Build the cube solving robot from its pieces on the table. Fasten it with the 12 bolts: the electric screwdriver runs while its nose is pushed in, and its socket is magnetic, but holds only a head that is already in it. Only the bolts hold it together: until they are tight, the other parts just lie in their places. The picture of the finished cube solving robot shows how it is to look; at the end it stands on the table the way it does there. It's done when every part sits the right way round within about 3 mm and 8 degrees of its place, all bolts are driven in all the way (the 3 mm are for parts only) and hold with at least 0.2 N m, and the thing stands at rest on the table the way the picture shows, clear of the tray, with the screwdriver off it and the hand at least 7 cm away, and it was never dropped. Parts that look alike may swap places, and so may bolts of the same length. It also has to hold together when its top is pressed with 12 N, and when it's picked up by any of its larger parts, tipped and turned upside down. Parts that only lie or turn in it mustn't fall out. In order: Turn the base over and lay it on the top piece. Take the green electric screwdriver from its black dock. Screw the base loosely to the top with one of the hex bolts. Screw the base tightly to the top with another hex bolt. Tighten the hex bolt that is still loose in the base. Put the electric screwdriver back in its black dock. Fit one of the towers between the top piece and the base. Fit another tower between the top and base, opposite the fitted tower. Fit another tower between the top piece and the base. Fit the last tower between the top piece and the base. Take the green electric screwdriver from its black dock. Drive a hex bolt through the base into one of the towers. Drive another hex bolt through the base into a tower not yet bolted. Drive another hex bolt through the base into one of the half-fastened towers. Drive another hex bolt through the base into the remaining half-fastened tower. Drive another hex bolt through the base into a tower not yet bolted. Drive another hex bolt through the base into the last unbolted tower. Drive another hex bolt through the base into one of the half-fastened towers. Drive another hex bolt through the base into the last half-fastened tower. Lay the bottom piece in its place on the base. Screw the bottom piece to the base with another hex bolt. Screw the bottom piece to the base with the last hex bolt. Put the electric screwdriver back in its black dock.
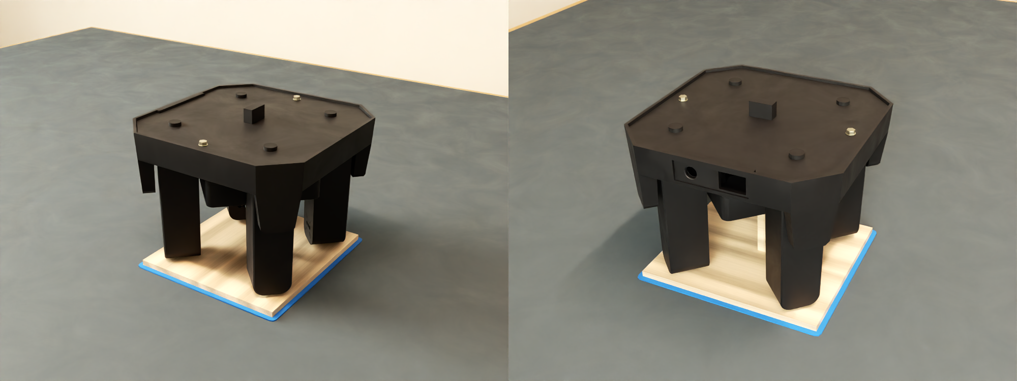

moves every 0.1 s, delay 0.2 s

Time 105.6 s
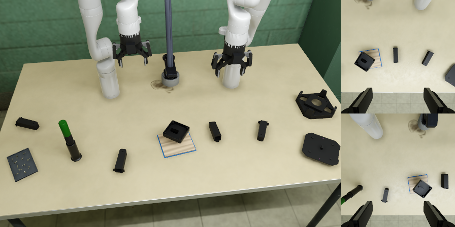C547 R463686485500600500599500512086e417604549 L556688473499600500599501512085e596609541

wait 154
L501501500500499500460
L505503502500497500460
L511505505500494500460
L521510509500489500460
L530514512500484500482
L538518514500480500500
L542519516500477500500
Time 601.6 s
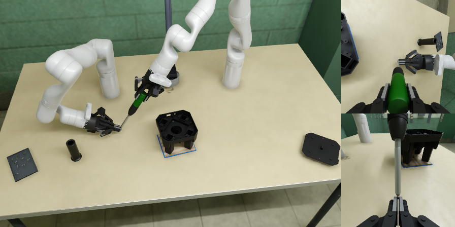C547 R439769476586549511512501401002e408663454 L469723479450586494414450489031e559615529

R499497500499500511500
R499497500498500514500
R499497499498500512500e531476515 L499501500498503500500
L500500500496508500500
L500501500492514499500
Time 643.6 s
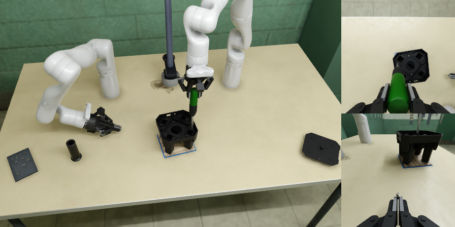C547 R439769476587547510512500401002e407664454 L523702460499600500401499488031e563614527

hold
L500502500
L500501500
L500500500
L500499501
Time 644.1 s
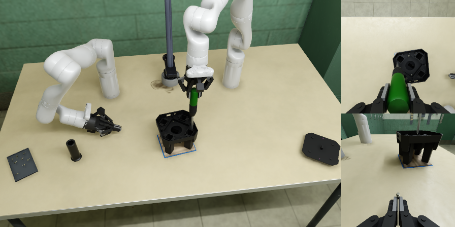C547 R439769476587547510512500401002e407664454 L523702460499600500401499488031e563614527

hold
hold
hold
hold
hold
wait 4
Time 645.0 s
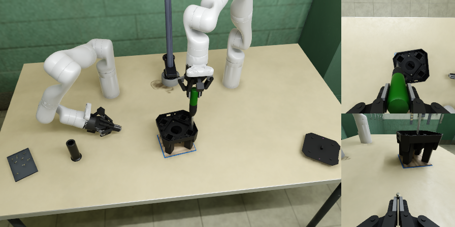C547 R439769476587547510512500401002e407664454 L523701460499600499401499488031e563614528

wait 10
L500502499
L500503499
L500505499
L500505500
L500505500
L500505500
hold
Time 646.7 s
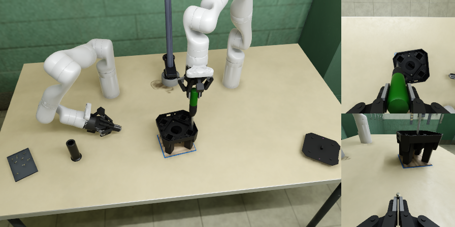C547 R439769476587547510512500401002e407664454 L523702460500600500401500488031e563614527

hold
hold
hold
hold
hold
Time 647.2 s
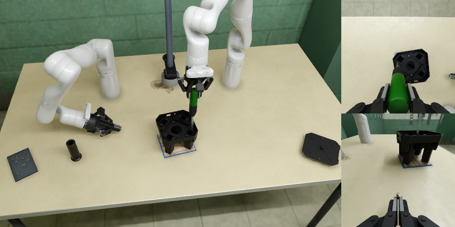C547 R439769476587547510512500401002e407664454 L523702460500600500401500488031e563614527

L501504500
hold
L500504499
hold
L500505500
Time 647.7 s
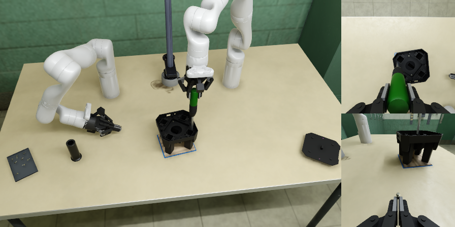C547 R439769476587547510512500401002e407664454 L523702460499600500401499488031e563614528

hold
hold
hold
hold
hold
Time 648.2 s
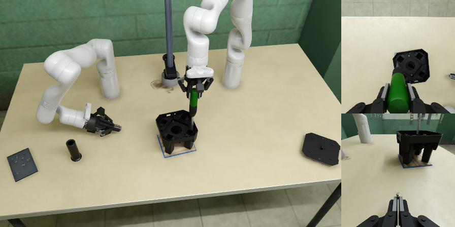C547 R439769476587547510512500401002e407664454 L523703460499600500401499488031e563614528

hold
hold
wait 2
L500502500
L500500500
L500499500
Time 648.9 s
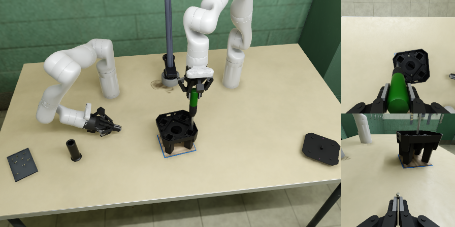C547 R439769476587547510512500401002e407664454 L523703460499600500401499488031e563614528

L500499500
hold
hold
hold
hold
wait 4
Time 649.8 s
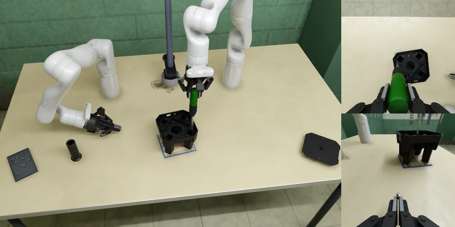C547 R439769476587547510512500401002e407664454 L523702460499600500401499488031e563614528

hold
hold
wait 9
L500499500500497500500
L500499500500495500500
L500499500500496500500
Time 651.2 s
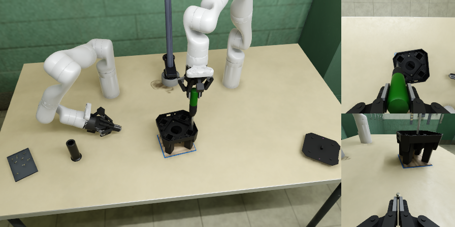C547 R439769476587547510512500401002e407664454 L523702460499600500401499488031e563614528

hold
L500498500
L500497500
L500496500
hold
L500495500
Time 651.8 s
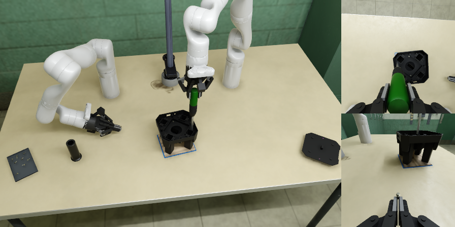C547 R439769476587547511512500401002e407664454 L523702460499600500401499483031e563614528

L500496500
hold
hold
hold
hold
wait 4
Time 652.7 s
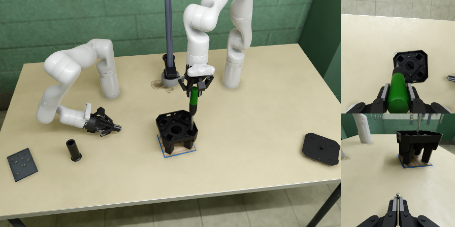C547 R439769476587547510512500401002e407664454 L523701460499600500401499483031e563614528

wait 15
L500498500
L499497500
L499493500
L500488500500501500500
L498481501500502501500
L492475502500503503500
L482475507500503505500
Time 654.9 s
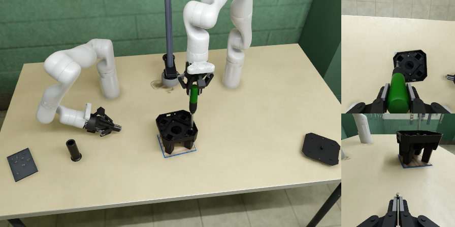C547 R439769476587547511512500401002e407664454 L522697460499600500401499484031e563614528

L471480511499502508500
L462489516499502510500
L458498518499501512500
L457509520499500513500
L456516519498500513500
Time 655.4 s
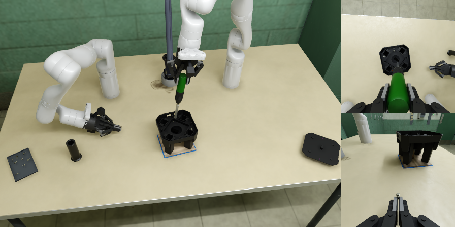C547 R439769476587547511512500401002e407664454 L508688465486599499402486488031e564613531

L456522520498500513500
L457527520499500514500e497496513
L461532517499500514500
L466535512499500513500e495500503
L472533510499500511500
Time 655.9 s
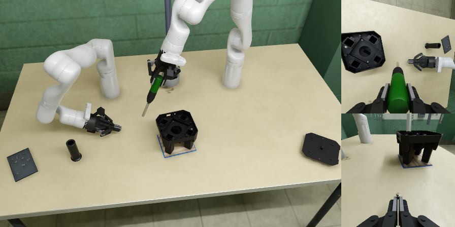C547 R439769476588547510512500401002e407664454 L485699475463593496408463489031e564610537

L481527507499500508500
L489518503499499505500
L494512500
L497507500500500501500
hold
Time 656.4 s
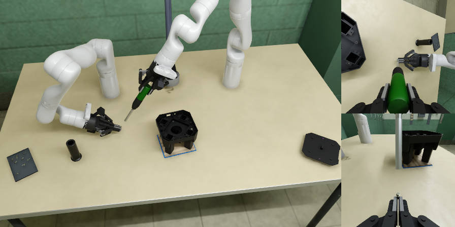C547 R439769476587547511512500401002e407664454 L473714479450586494414449489031e562611536

hold
hold
hold
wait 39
R500500500500500501500
R500500500500500503500
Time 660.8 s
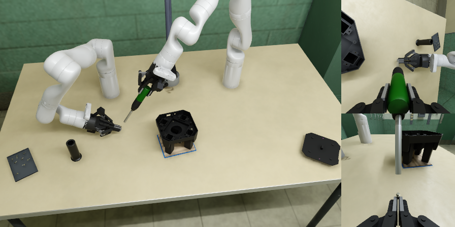C547 R439769476587547510512500401002e407664454 L473715479450586494415449489031e561612535

R500500500499500505500
R500500500499500508500e518486505
R500500500499500508500
R500500500500500507500
R500500500500500504500
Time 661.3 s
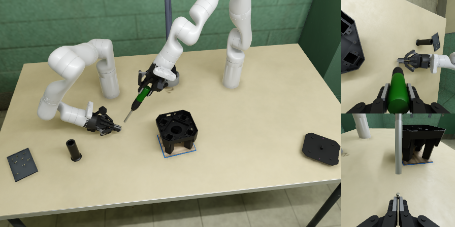C547 R439769476583555510512500401002e411660456 L473715479450586494415449489031e561612535

R500500500
hold
hold
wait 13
L500502499
L499505499
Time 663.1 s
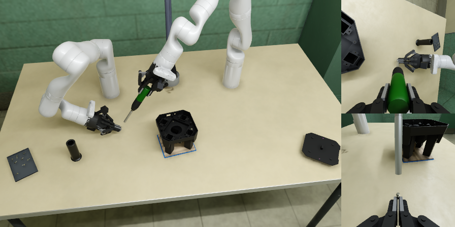C547 R439770476580559510512500401002e416656457 L473715479450586494415449489031e561612535

L497508499
L495508500
L495508500
L496507501
L496505500
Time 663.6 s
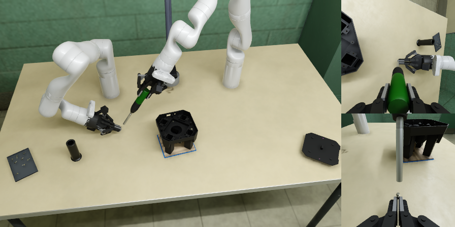C547 R439769476580559510512500401002e416656457 L471719479450586494414449489031e560613533

L496504500
L497503500
R500499500 L498502499
L498502500
hold
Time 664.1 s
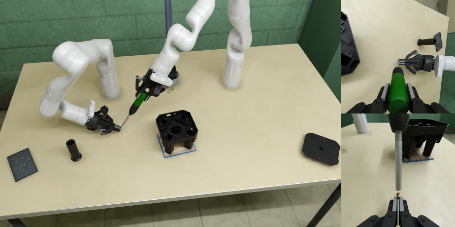C547 R439769476580559510512500401002e416656457 L469722479450586494415449489031e558614532

L499500500
L499500499
L499501499
hold
L500500500
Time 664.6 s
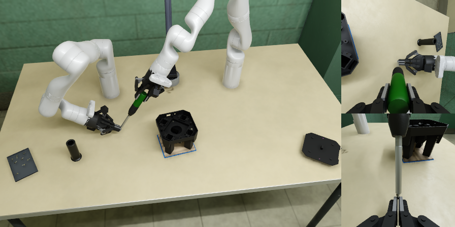C547 R439769476580559510512500401002e416656457 L469723478450586494415449489031e557614531

L500501500
L499501500
hold
hold
hold
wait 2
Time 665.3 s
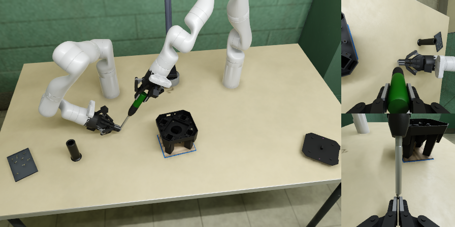C547 R439769476580559510512500401002e416656457 L468723478450586494415449489031e557614531

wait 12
R500499500500500500500
R500499500500500503500
R500498500499500507500
R500498500499500509500 L499500500
R499498500499500510500
R499497500499500512500
R499496500499500512500e532479519 L499500499499501500500
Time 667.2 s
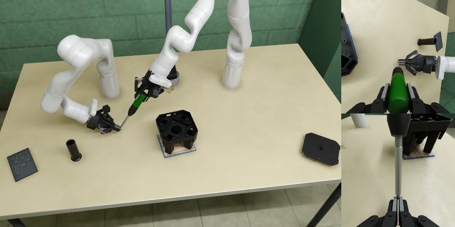C547 R439769476575566509511500401002e421651461 L468723478449586495415449489031e557614530

L499500499496505500500
R500499500500499502500 L499501500493511500500
L500501500490517500500
L499501500487522499500
L499501500486524499500
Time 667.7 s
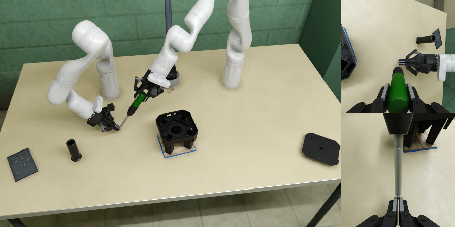C547 R438768476564577508512500401002e433643468 L468723478449586495414449499031e558615530

L499501500486524499500
L500500499486524499500
L499500500486524499500
L500500500486523499500
L500500500486523499500
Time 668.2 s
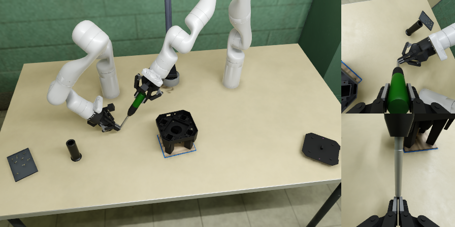C547 R438768476564577508512500401002e433643468 L468723478449586495423457547031e560615527

L500500500488520499500
L500500499491516499500
L500500500495509500500
hold
hold
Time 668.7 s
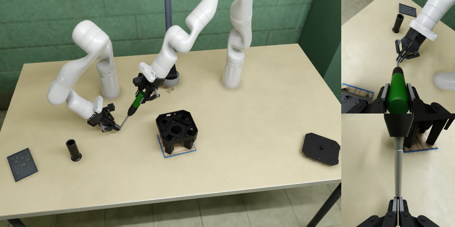C547 R438768476564577508512500401002e433643468 L468723478450586495448474581031e562616524

hold
hold
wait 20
R501500500500500500514
R501500500500500500504 L500499500
hold
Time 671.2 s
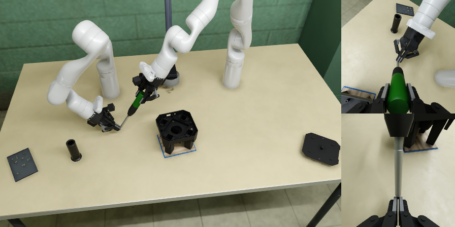C547 R438768476564577508512500401002e433643468 L468723478449586495450475583031e563616524

hold
hold
hold
hold
hold
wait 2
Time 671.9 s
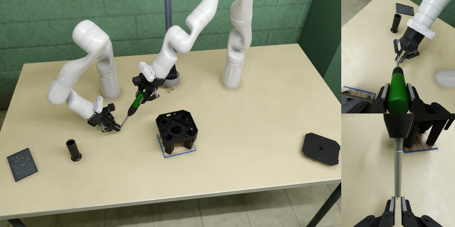C547 R438768476564577508512500401010e433643468 L468723478450586495450475583031e563616524

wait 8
L501498500
L502496500
L504493500
L504491500
L504492500
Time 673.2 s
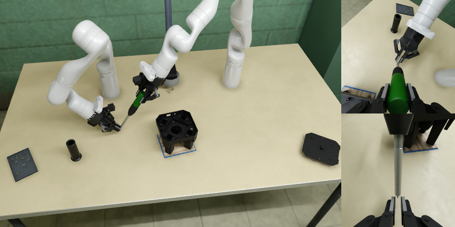C547 R438768476564577508512500401010e433643468 L468722478450586495450475583031e563616524

L504494501
L503496501
L502496500
hold
hold
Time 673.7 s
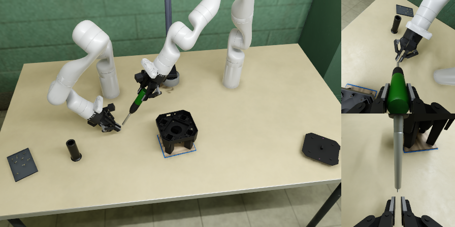C547 R438768476564577508512500401010e433643468 L470719479450586495450475583031e565614526

hold
hold
hold
hold
hold
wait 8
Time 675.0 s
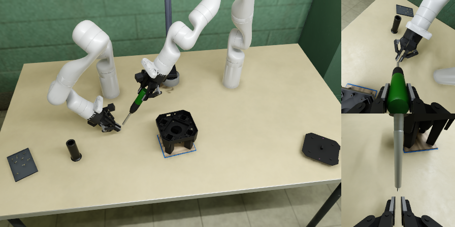C547 R438768476564577508512500401010e433643468 L471719479450586495450475583031e565614526

hold
hold
hold
hold
hold
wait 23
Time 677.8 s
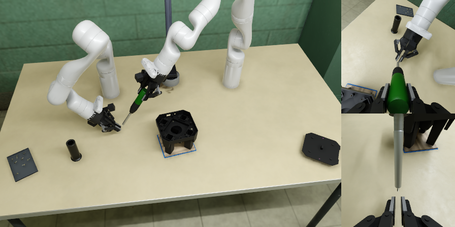C547 R438768476564577508512500401010e433643468 L471719479450586495450475583031e565614526

hold
hold
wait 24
R498497500 L501496500
R495492500500500500503 L503492500500499500500
R490485501500500501503 L508483499500496498500
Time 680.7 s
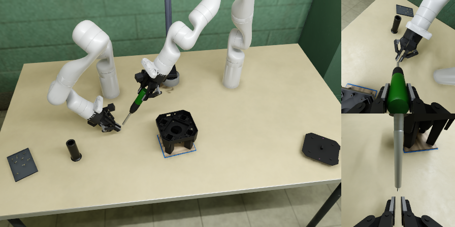C547 R438768476564577508512500401010e433643468 L471719479450586495450475583031e565614526

R485479505500500502503 L514477499500492496500
R476478509499500504496 L518470497501487494500e498489531
R469481513499500506500 L523467495502483492500e493490535
R463487511500500507500 L525465495503480492500e492492532
R460492506500499508505 L527468497503479491500e492495527
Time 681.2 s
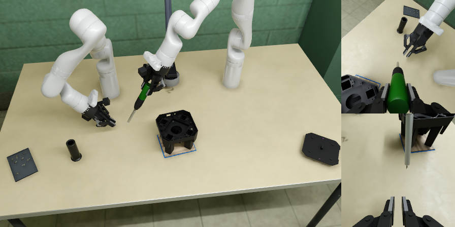C547 R431760478561579507512500401013e430635475 L476710478456589491439477576031e566611535

R457495501500499508500 L530470498504478490500e491497521
R454497495500499509500 L536471497506475490500e490499515
R452499490500499510500 L542472497508473490500
R450501485499499510500e493507492 L545479496509473490500
R447503482499500511500 L545487495509473491500
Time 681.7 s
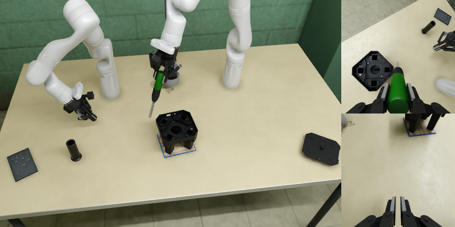C547 R409755479549587506512500401008e425630480 L492693477477596485411485544031e561608548

R448504478499500511500 L542496495509475492500
R449504475499499511500 L536503496509479494500
R451505473499499511500e493516484 L526509497507485495500
R451506471499500511500 L519512497505490497500
R452507470498500511500 L509509498503495498500
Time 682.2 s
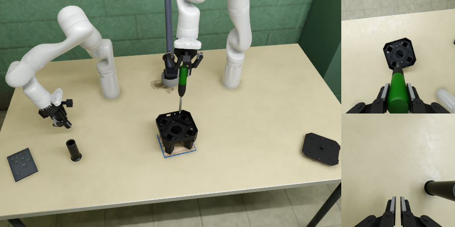C547 R382756469532595505513500401008e420635474 L514687475495600496400495498031e559609545

R454508469498499511500 L503506498501498499500
R456509467498499511500
R457509466498500511500e494523483
R458509466498500511500
R460510465498499511500
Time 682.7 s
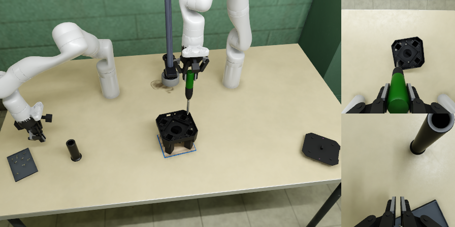C547 R357760452513599502514501401008e415645465 L519692474499600500401499488031e558610543

R466514469498500509500
R475518475499500507500
R485520483499500505500
R492519490499500503500
R496514497499500502500
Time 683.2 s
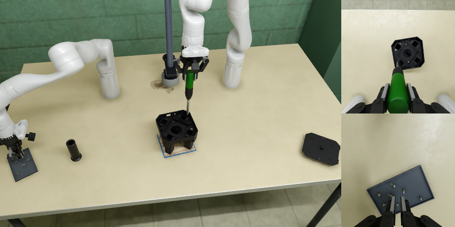C547 R338767435496600500514501401008e411658457 L519692474499600500401499488031e558610543

R500509499
R501504500
hold
hold
hold
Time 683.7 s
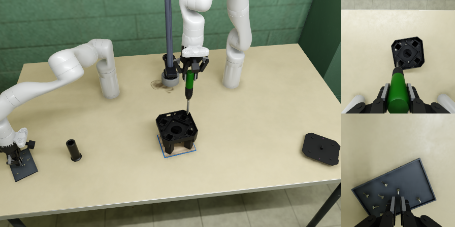C547 R336774432493600500515501401008e410663454 L519692474499600500401499488031e558610543

hold
hold
hold
hold
hold
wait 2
